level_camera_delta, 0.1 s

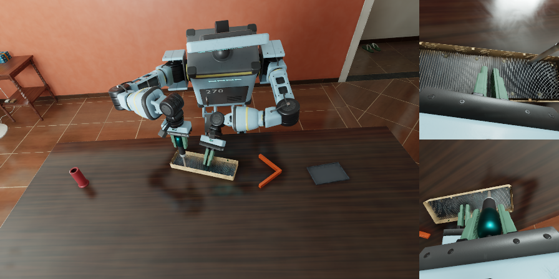R -183 722 725, -1 100 -2, -96 0 27, 34. L -79 858 732, -31 70 -65, -90 0 44, 9. Base. Camera 887, -6 69 72, 100 8 0

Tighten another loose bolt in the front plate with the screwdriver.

R500506499501500499486 L501506500501500499501 B500500500
